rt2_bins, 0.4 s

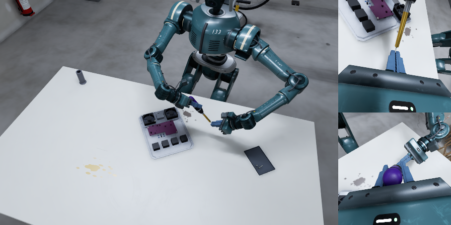R 443 164 221, -55 64 -54, 42 77 49, 32. L 418 263 105, 2 -74 -67, -98 -15 13, 1. Base. Camera 1160 492 1136, -51 -36 -78, -58 82 0

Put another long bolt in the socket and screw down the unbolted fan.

0 128 128 128 127 129 126 255 128 128 128 128 128 128 255 128 128 128
